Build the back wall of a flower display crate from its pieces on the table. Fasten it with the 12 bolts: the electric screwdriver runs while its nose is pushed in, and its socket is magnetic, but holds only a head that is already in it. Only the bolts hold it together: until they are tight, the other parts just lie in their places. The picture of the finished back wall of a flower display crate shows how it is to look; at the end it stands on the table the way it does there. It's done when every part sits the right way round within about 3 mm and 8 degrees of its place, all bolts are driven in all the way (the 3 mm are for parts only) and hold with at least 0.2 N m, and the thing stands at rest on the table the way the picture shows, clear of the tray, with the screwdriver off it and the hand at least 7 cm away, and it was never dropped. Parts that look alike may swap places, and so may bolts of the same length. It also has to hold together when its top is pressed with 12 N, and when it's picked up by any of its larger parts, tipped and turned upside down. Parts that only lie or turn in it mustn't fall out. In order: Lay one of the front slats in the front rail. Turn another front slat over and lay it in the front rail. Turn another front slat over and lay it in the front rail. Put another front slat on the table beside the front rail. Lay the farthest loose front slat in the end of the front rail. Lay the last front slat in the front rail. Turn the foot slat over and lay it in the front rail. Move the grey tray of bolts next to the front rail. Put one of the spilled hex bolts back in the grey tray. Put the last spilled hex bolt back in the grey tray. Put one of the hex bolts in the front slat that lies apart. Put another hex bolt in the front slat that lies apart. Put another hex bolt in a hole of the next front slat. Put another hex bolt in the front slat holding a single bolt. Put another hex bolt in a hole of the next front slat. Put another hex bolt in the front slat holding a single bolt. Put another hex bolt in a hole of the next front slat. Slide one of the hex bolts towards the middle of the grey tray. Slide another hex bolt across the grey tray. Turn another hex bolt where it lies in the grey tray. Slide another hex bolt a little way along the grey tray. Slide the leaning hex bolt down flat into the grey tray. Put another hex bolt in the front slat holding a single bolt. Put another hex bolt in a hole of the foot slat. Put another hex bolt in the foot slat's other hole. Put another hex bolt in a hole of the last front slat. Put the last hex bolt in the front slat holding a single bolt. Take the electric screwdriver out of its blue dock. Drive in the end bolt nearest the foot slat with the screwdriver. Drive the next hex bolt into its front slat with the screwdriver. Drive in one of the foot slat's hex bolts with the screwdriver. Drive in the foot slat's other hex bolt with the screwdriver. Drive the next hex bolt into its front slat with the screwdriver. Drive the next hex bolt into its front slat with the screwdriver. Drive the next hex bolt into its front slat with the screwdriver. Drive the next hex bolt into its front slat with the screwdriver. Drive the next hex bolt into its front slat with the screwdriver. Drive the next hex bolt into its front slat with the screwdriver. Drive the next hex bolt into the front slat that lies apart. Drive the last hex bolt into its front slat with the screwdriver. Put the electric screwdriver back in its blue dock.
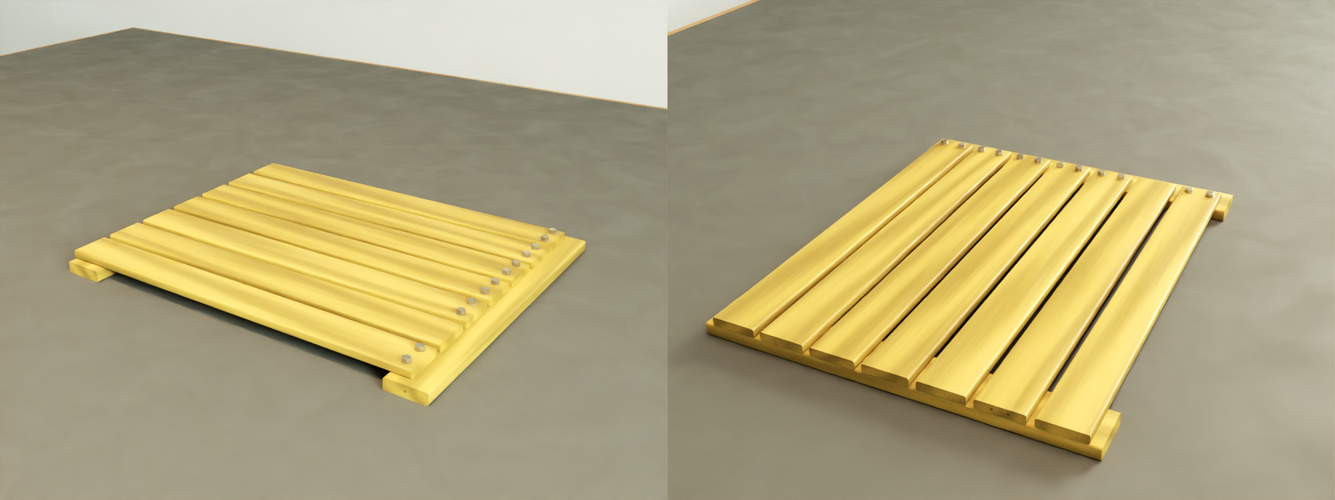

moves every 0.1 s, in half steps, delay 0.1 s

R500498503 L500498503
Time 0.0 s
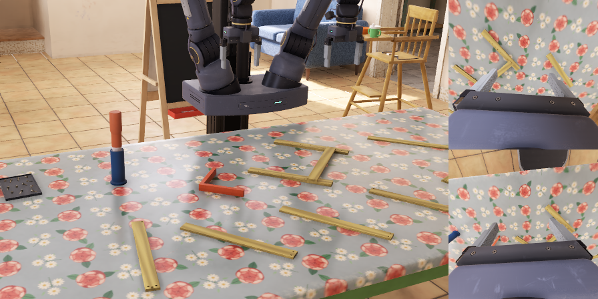C521 R515604717500600500591500540110e464525772 L602602723501600500591499541110e603531801

hold
hold
hold
R499500502
L499500502
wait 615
L500498503500500500460
L508502503500496500460
L519508504500492500460
L535518506500484500500
L548528508500478500500
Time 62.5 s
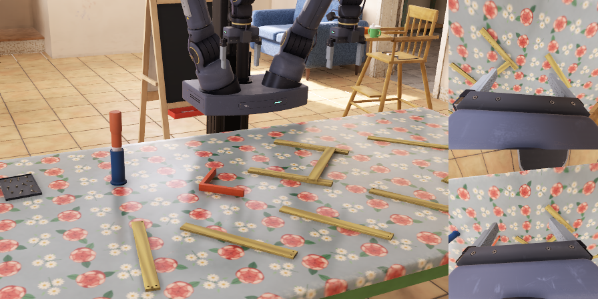C521 R515604717500600500591500540110e464525772 L604604724501600501590499545108e603531801

L563540509500472500460
L573552509500468500466
L578560508498466499500
L576562508498466499500
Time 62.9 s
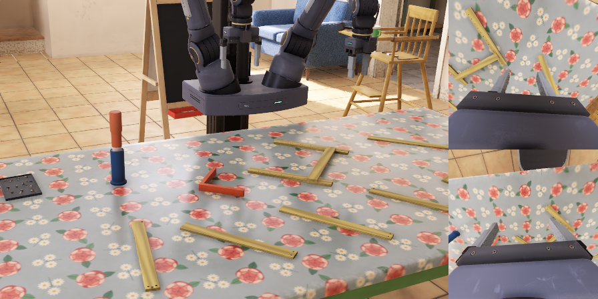C521 R515604717500600500591500540110e464525772 L618613725500600501578499562052e607533800

L573566512500466500500
L568570512500468500500
L564572515498472499500
L565578516498472499500
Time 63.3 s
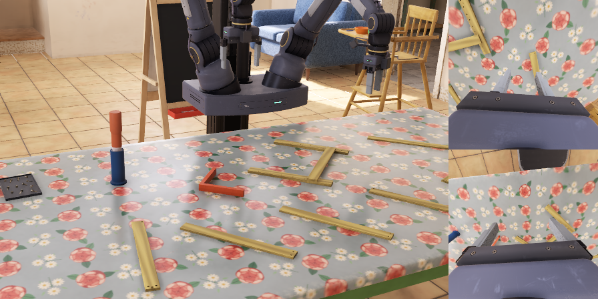C521 R515604717500600500591500540110e464525772 L633628727500600501561499579052e611537796

L562580513500474500500
L556578509500476500500
L556582509498476499500
L555580510498478499500
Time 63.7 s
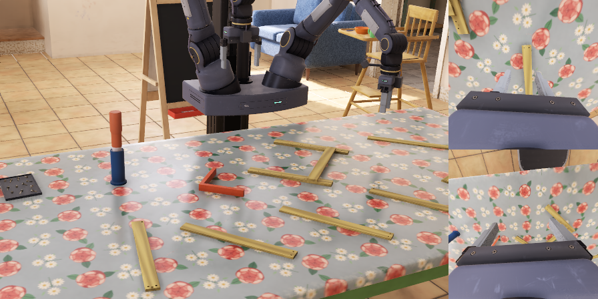C521 R515604717500600500591500540110e464525772 L645645729500600501545499589052e617544791

L546574509498482499500
L530564502498486499500
L516550502500490500500
L509540502500494500500
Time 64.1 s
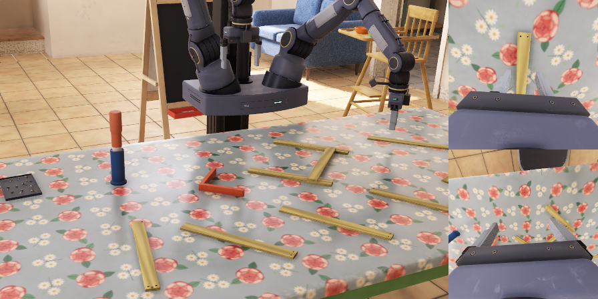C521 R515604717500600500591500540110e464525772 L654660730500600501534499594052e623553785

L503526502
L499514502
hold
R499498502 L499500502
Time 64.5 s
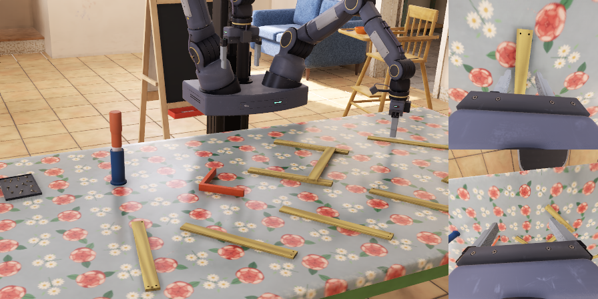C521 R515604717500600500591500540110e464525772 L655665730500600501532499595052e625557783

hold
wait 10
L500500500500500500490
L498504499
L498510499
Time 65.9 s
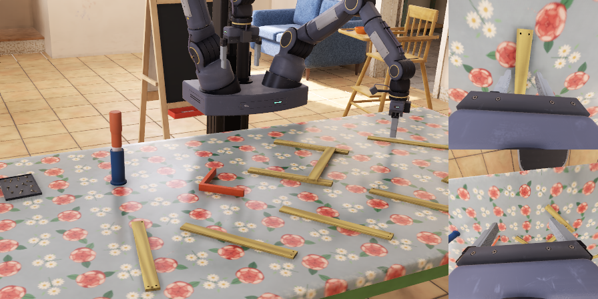C521 R515604717500600500591500540110e464525772 L655666730500600501532499595052e625557783

L498514499
L500518497
L500518497
L500514500498500499500
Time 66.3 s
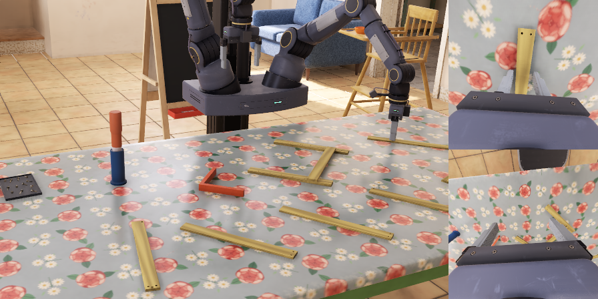C521 R515604717500600500591500540110e464525772 L655669729500600501532499595042e625559781

L499508502
L499504502
hold
hold
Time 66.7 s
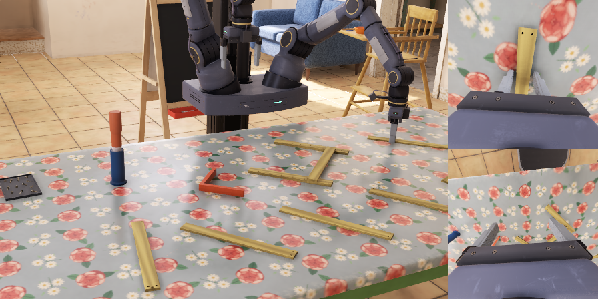C521 R515604717500600500591500540110e464525772 L655671729501600500532500595042e625560781

hold
hold
hold
hold
L499498502500500500479
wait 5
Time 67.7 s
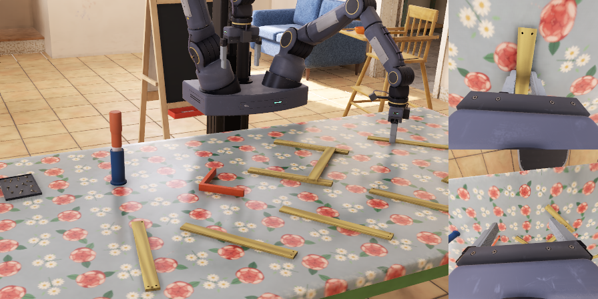C521 R515604717500600500591500540110e464525772 L655671729501600500532499595030e625560780

hold
L499490502
L499478502
L500460503
L502450501
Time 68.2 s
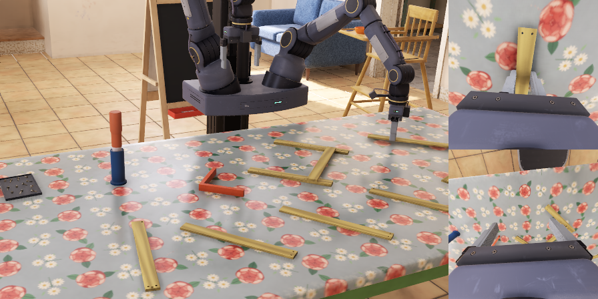C521 R515604717500600500591500540110e464525772 L655668729500600500532499595030e625559781

L499456502
L497468500
L497482500
hold
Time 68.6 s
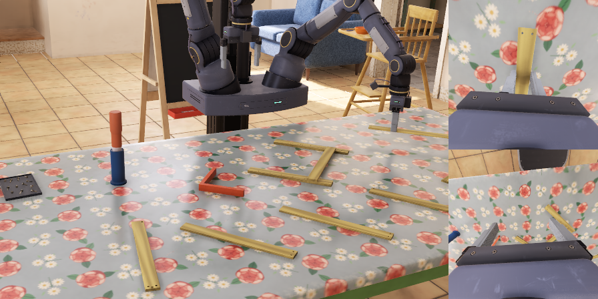C521 R515604717500600500591500540110e464525772 L655660729501600500532500595030e623555784

L499498502
hold
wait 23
R499496502 L499496502
R499486502e501488498 L499486502e503490500
